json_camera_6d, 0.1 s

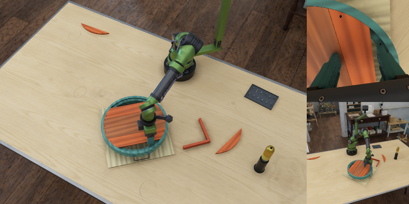R -20 146 1573, 0 56 83, 22 81 -55, 67. Camera 1468, -1 -56 -83
{"arm": {"position": [-0.020, 0.146, 1.573], "rotation": [0.976, -0.182, 0.118, 0.217, 0.806, -0.550], "gripper": 0.067}}

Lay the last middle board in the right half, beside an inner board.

{"arm": {"position": [-0.021, 0.140, 1.566], "rotation": [0.976, -0.181, 0.119, 0.217, 0.804, -0.553], "gripper": 0.067}}
